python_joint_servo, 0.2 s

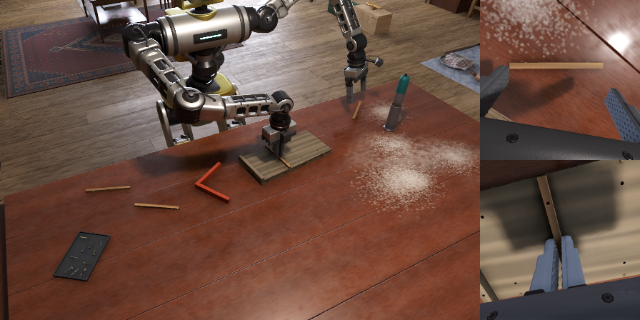R joints 70 -9 -94 73 71 -83 -103, 372 126 34, 0 1 -100, -12 99 1, 6. L joints 19 119 -71 109 104 -26 17, 225 574 77, 19 9 -98, 44 -90 0, 110. Torso joints 388. Base. Camera 1241 -427 880, -69 32 -65, 43 90 -1
right.servo_j([1.224, -0.152, -1.644, 1.282, 1.247, -1.451, -1.802])
right.gripper.move(0.006)
left.servo_j([0.329, 2.078, -1.239, 1.903, 1.821, -0.457, 0.302])
left.gripper.move(0.110)
torso.move(0.388)
base.move(0.000, 0.000, 0.000)

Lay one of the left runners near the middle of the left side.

right.servo_j([1.219, -0.157, -1.646, 1.266, 1.245, -1.445, -1.817])
right.gripper.move(0.000)
left.servo_j([0.329, 2.076, -1.238, 1.900, 1.821, -0.459, 0.302])
